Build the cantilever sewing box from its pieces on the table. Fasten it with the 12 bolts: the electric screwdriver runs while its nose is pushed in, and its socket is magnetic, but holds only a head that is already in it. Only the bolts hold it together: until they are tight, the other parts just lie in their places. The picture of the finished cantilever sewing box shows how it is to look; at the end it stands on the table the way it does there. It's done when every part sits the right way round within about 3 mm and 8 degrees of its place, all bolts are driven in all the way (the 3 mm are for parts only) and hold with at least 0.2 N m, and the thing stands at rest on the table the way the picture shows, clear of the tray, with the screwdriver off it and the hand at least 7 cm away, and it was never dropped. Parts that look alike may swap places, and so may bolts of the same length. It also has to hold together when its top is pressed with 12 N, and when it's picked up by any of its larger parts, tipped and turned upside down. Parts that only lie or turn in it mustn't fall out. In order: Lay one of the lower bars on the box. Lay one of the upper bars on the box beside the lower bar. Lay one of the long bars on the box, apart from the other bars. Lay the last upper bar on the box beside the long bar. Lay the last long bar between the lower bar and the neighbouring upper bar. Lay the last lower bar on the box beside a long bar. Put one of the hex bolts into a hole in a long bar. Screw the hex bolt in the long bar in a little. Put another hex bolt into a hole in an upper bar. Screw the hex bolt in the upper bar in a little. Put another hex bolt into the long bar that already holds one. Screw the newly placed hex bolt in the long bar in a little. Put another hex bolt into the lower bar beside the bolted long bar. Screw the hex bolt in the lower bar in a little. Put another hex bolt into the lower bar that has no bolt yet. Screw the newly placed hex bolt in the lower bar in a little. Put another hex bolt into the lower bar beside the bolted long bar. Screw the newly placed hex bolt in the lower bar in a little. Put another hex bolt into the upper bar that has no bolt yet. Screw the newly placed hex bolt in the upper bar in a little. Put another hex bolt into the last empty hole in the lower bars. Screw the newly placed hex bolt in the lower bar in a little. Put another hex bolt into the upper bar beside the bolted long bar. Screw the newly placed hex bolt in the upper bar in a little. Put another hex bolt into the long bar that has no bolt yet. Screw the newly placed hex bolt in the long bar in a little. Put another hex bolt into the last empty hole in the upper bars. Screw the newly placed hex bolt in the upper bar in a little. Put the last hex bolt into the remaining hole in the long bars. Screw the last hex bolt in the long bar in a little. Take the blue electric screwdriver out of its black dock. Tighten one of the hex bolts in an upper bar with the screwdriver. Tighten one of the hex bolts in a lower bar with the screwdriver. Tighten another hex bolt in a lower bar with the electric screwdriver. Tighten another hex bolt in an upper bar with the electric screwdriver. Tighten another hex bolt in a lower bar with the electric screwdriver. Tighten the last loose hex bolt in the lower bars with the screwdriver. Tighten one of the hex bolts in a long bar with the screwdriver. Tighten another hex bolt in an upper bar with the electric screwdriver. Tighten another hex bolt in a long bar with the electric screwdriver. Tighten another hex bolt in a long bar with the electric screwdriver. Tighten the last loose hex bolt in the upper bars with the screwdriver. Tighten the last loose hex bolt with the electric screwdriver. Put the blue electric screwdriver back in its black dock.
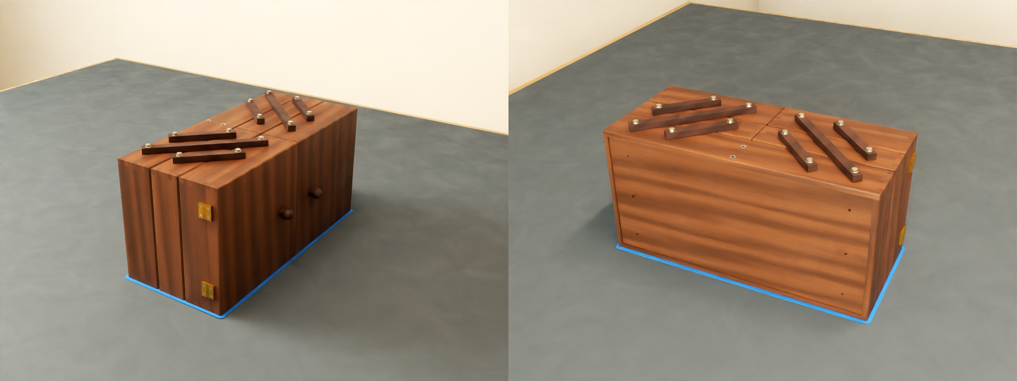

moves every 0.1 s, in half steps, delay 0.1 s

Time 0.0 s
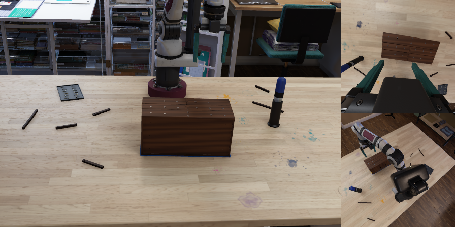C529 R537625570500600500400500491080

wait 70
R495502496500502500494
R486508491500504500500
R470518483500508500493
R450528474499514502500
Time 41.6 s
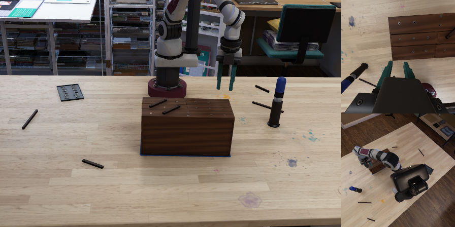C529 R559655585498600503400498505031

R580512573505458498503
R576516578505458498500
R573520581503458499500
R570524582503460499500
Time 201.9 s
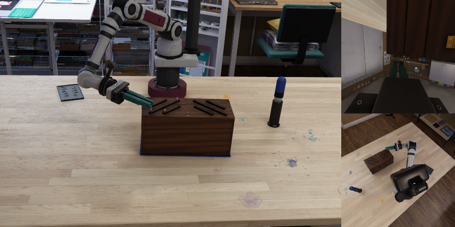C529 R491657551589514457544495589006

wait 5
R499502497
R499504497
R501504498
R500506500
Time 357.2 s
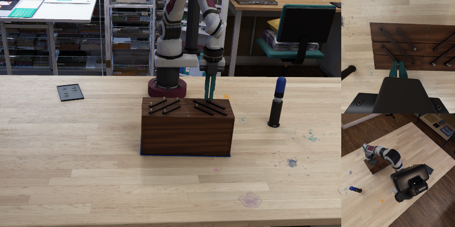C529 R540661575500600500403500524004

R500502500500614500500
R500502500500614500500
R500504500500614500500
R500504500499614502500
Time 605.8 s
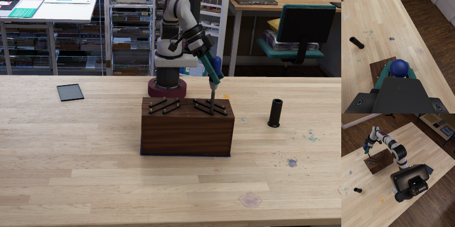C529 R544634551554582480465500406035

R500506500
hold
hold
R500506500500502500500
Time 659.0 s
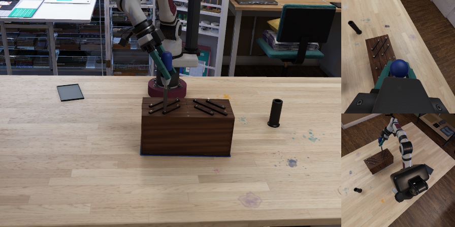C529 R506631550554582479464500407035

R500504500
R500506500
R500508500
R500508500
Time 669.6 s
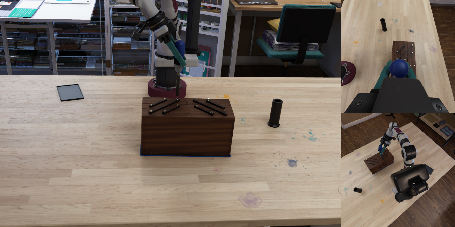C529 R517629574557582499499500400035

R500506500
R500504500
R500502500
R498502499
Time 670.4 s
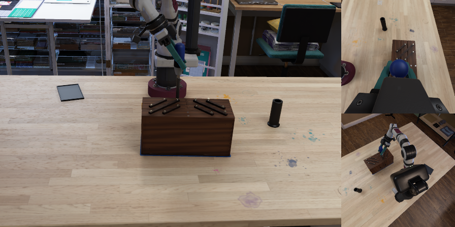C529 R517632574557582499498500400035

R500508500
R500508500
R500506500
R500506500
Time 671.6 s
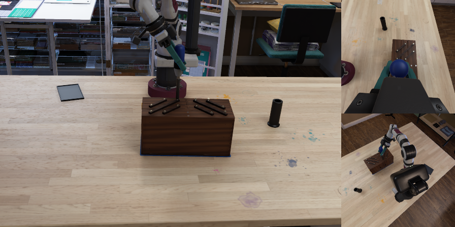C529 R517633574557582499499500400035

hold
R500508500
hold
hold
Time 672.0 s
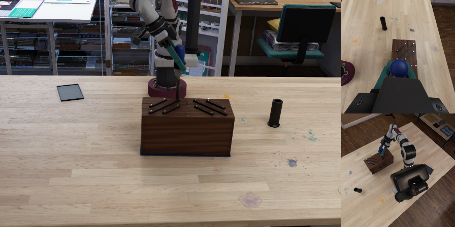C529 R517633574557582499499500400035

R500506500
hold
hold
R500506500
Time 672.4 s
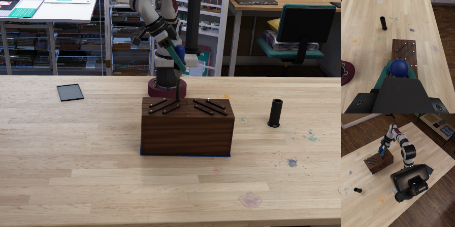C529 R517633574557582499499500400035

hold
hold
R500506500
R500508500
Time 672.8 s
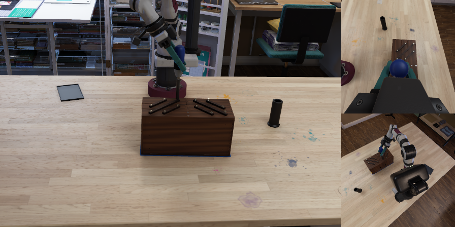C529 R517633574557582499499500400035

hold
hold
hold
hold
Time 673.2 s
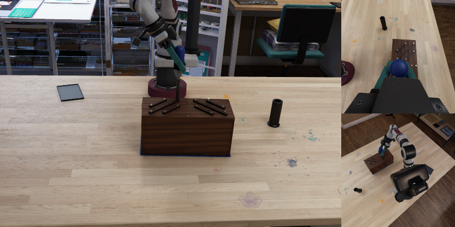C529 R517634574557582499499500400035

hold
R500506500
hold
hold
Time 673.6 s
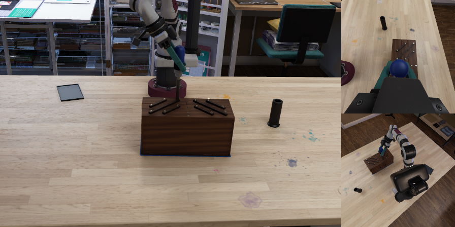C529 R517634574557582499499500400035

R500506500
hold
hold
hold
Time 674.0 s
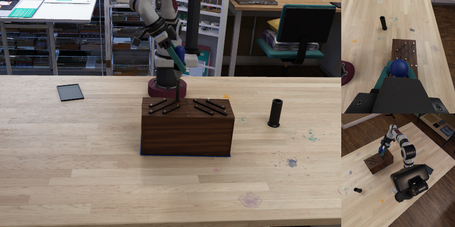C529 R517634574557582500499500400035

hold
hold
hold
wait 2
R500502500
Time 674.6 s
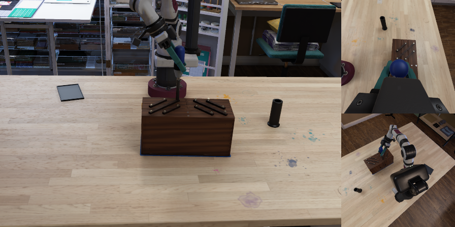C529 R517634574557582499499500400035

R500500500
R500496500
R502492501
R504484499
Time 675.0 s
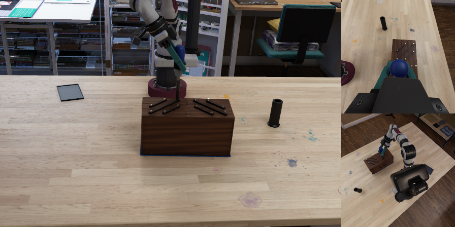C529 R517633574557582499499500400035

R515474499
R532472499
R549474500
R557480501
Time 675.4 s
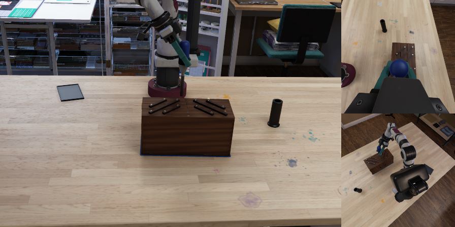C529 R523628574557582499499500400035

R552488502
R540496501
R525500502
R510500501
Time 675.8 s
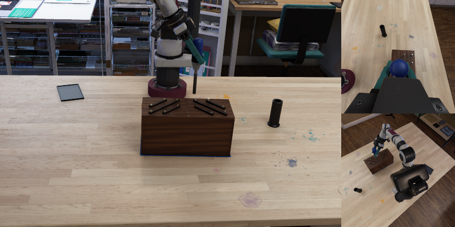C529 R532627575557582499499500400035

hold
hold
hold
R500498500
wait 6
R500500500
R500506500
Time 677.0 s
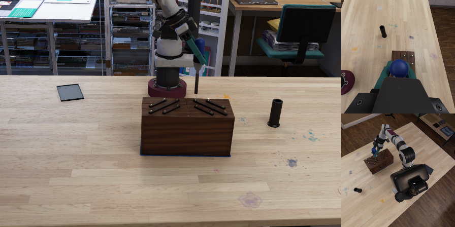C529 R533627575557582499499500400035

R500510500
R498512499
R498512499
R500508500
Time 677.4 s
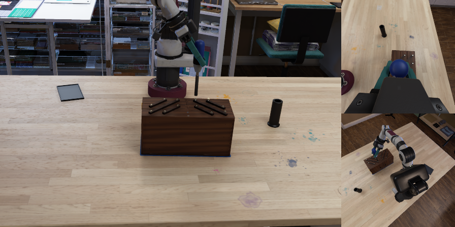C529 R533629575557582499499500400035

R500506500
R500504500
R500504500
R499504502
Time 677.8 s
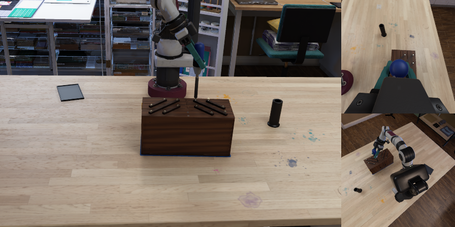C529 R533631574557582499499500400035

R499504502
R500502500
R500504500
R500508500
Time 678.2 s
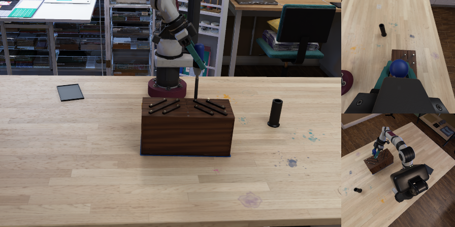C529 R533631575557582499498500400035

R502510501
R502510501
R502508501
R500508500
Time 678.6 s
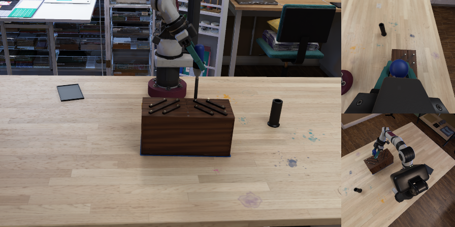C529 R533632575557582499498500400035

R500510500
hold
R502510501
hold
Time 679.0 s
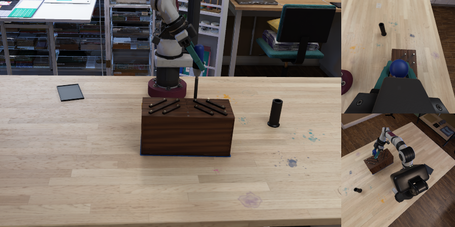C529 R532632575557582499498500400035

hold
hold
hold
R503510497
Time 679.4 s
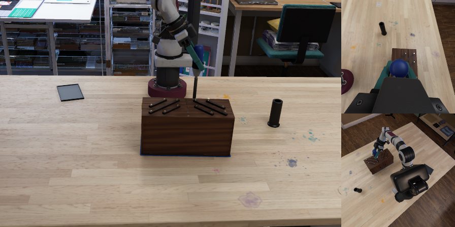C529 R532632575556583500498501400035

hold
hold
R501512503
R504512499
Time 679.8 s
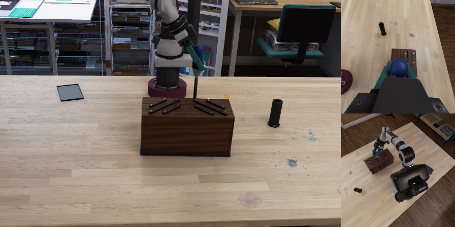C529 R532632575556583499498500400035

hold
R498514499
hold
hold
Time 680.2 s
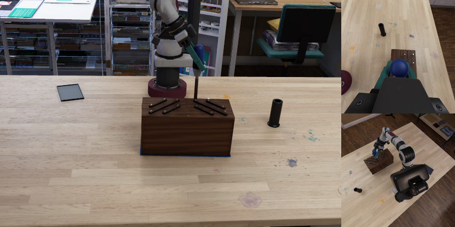C529 R532632575556583499498500400035

R503514499
hold
R498516499
R502516501
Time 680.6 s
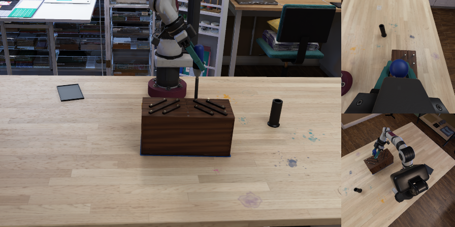C529 R532632575557582499498500400035

hold
hold
R498518499
hold
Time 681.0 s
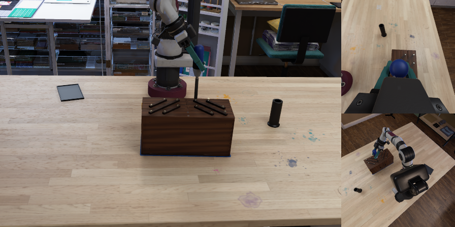C529 R533633575558581499498500400035

hold
R500514500
hold
hold
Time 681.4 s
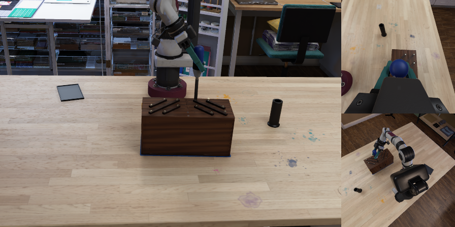C529 R533633575558581499498500400035

hold
hold
hold
hold
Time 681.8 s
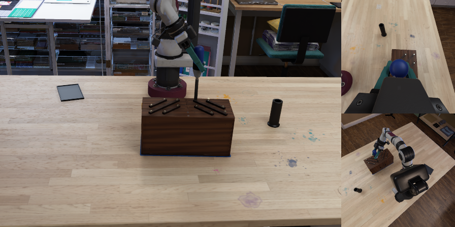C529 R533633575558581499498500400035

hold
hold
hold
hold
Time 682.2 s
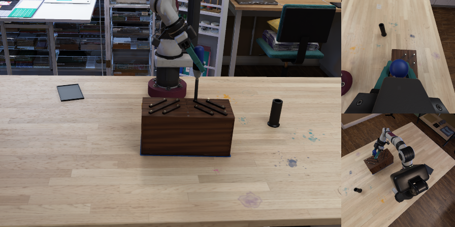C529 R533633575558581499498500400035

hold
hold
hold
hold
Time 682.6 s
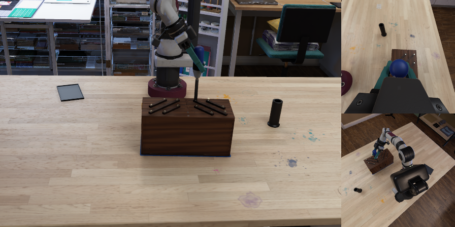C529 R533634575558581499498500400035

hold
hold
hold
hold
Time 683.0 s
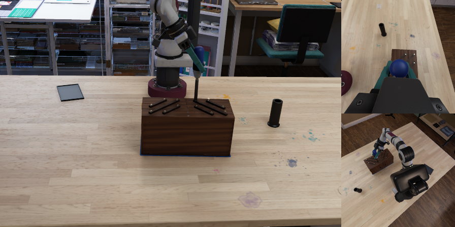C529 R533634575558582499498500400035

hold
hold
hold
hold
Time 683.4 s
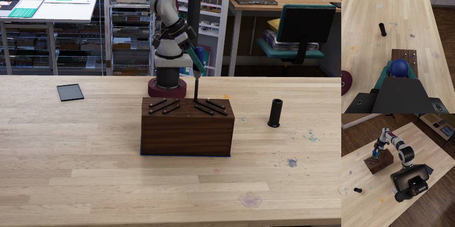C529 R533634575558582499498500400035

hold
hold
hold
hold
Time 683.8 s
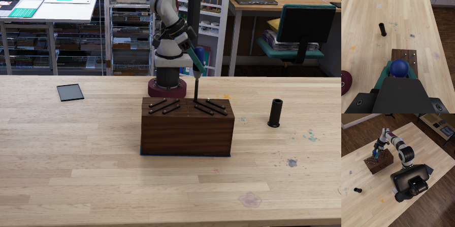C529 R533634575558582499498500400035

hold
hold
hold
hold
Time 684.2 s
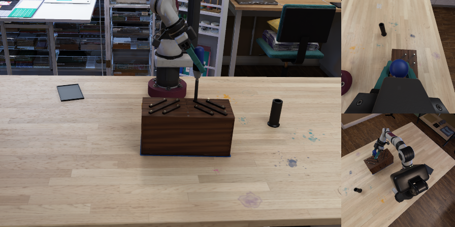C529 R533634575558582499499500400035

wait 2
R498504499
hold
R497500501
R499496502
R500492500
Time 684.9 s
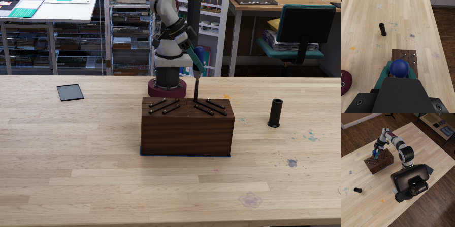C529 R533633575558581499499500400035

R500486500
R508476501
R522472499
R534474499
